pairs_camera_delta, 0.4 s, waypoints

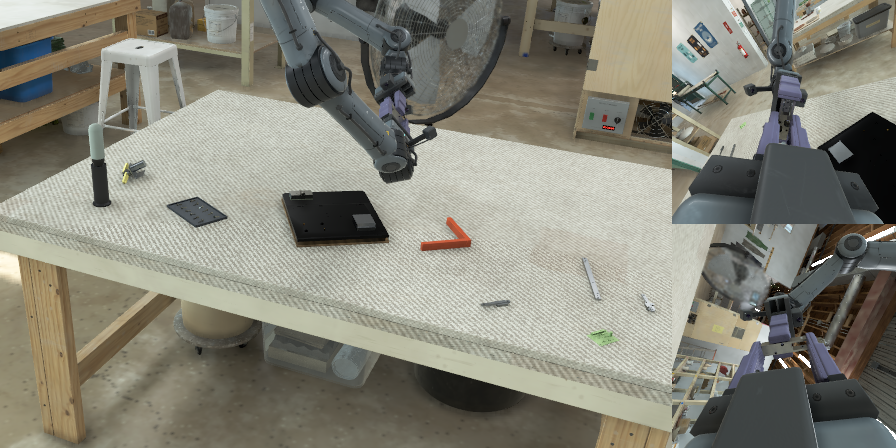R 143 -267 1872, 4 -66 75, -61 -61 -51, 61. L 147 -277 1889, -4 65 -76, -79 44 42, 17. Base. Camera 1663, 6 -89 -45

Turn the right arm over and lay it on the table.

R: position x=+1 y=+0 z=+0 rotation rx=+0.0 ry=-0.1 rz=+0.0 grip=+15 | L: position x=-1 y=+0 z=+0 rotation rx=+0.1 ry=+0.0 rz=+0.1 grip=-17
